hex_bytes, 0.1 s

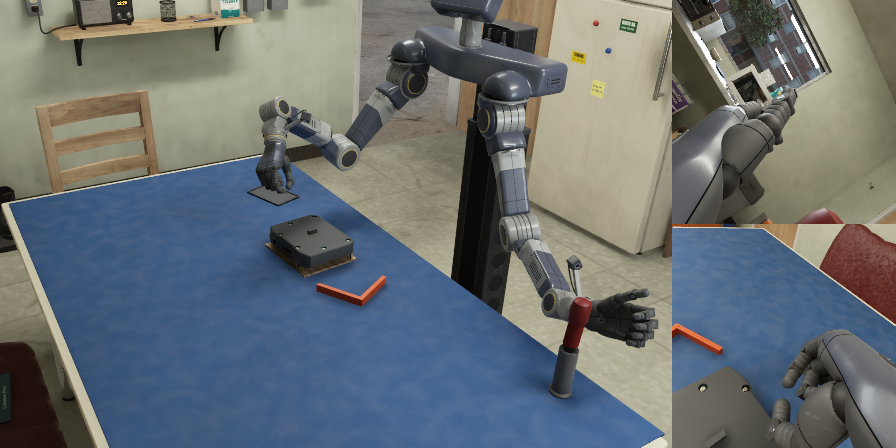R -114 783 1713, 35 92 -20, -39 -5 -92, 4, tips 17 33 106, 18 61 107, 6 43 74, -10 40 66, -21 39 60. L 548 756 1101, -37 -34 -86, -93 18 33, 0, tips 64 -96 80, 23 -81 105, 5 -84 111, -13 -78 106, -32 -69 91. Base. Camera 1728, 1 45 89, 100 -2 0

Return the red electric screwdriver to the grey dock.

done
